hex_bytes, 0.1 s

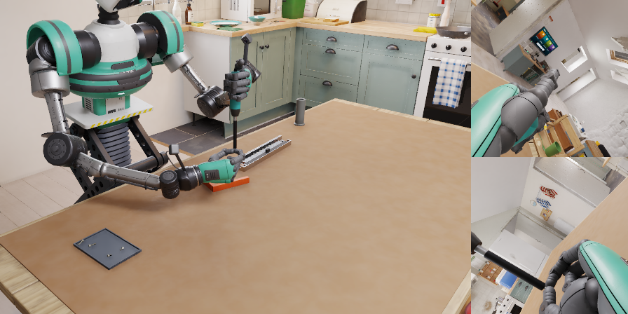R 8 505 1184, 47 -18 86, 87 -5 -49, 0, tips 17 40 107, 19 51 108, 7 45 63, -10 43 56, -22 42 51. L -45 287 1144, -78 -4 -62, -62 2 78, 0, tips 65 -96 79, 22 -46 81, 5 -44 82, -12 -37 78, -29 -51 78. Base. Camera 658, 0 41 91, 100 -1 0

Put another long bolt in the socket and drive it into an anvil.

80B7FE7FF83E800803FFF800800800800800800800800800800800800800800800800800800800800800FFF800800800800800800800800800800800800800800800800800800
